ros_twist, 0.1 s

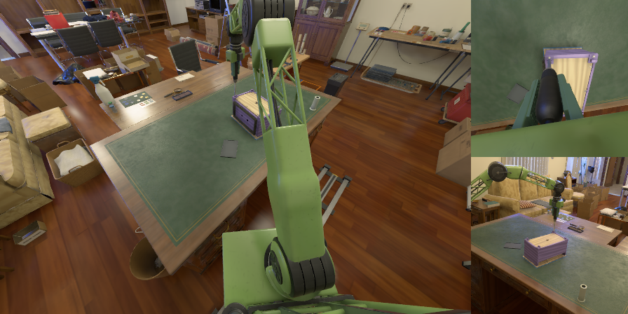R 1042 99 310, 2 1 -100, 67 -74 1, 30. Base. Head -5 50. Camera 17 188 736, 64 -6 -77, -9 -100 0

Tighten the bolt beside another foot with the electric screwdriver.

twist: {linear: {x: -0.072, y: -0.043, z: -0.027}, angular: {x: 0.00, y: 0.00, z: 0.00}}
gripper: {position: 0.020}
cmd_vel: {linear: {x: 0.000, y: 0.000}, angular: {z: 0.00}}
head: {pan: 0.00, tilt: 0.00}
